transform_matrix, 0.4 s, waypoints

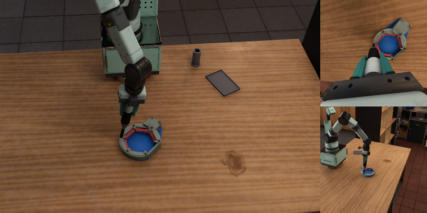R 419 -44 187, 0 -18 -98, -1 98 -18, 36. Camera 1486 -98 1429, -65 11 -75, 12 99 4
matrix: -1.000 -0.012 0.001 0.419 -0.012 0.983 -0.183 -0.044 0.002 -0.183 -0.983 0.187; gripper: 0.036

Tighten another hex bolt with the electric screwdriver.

matrix: -1.000 -0.006 0.008 0.420 -0.009 0.900 -0.435 -0.003 -0.005 -0.435 -0.900 0.176; gripper: 0.026
